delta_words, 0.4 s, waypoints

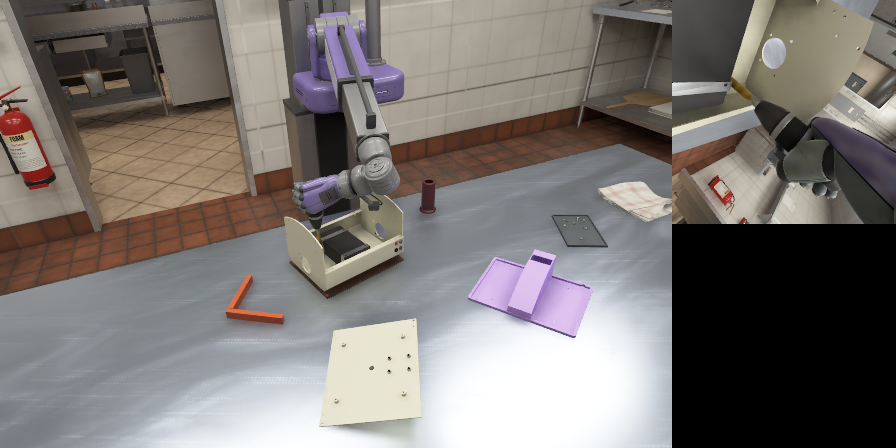R -128 542 995, -62 18 76, -71 26 -65, 0, tips 37 65 102, 19 31 75, 6 29 74, -8 26 68, -19 28 64. Base. Camera 711, -3 53 84, 100 6 0

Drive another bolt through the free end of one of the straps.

R up 2 near 2 tipaway 0t497510493i501500477m500500499r500503484l502500499 B501500500
